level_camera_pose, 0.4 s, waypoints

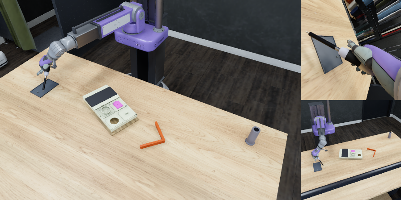R -613 931 1175, 1 96 29, -100 -1 4, 0, tips 65 96 79, 21 43 86, 5 35 81, -11 33 77, -27 39 74. Base. Camera 1021, 1 71 71, 100 -1 0
R347733544501596529400499504000t500500500i500500500m500500500r500500500l500500500 B500500500

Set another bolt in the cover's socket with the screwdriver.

R364714520475585546407493464000t499500501i500498495m500500495r500499496l500500499
